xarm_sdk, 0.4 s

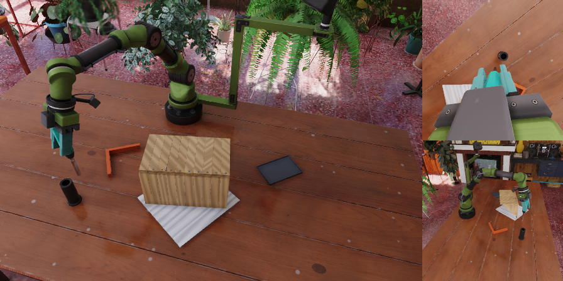R 554 -165 273, 29 -14 -95, -43 -90 -1, 32. Camera 1028 377 887, -70 -17 -70, -25 97 2
arm.set_servo_cartesian([554.2, -165.2, 272.9, -179.7, -18.9, -25.8])
arm.set_gripper_position(290)

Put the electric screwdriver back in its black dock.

arm.set_servo_cartesian([564.9, -217.2, 243.4, -179.6, -19.5, -30.5])
arm.set_gripper_position(0)
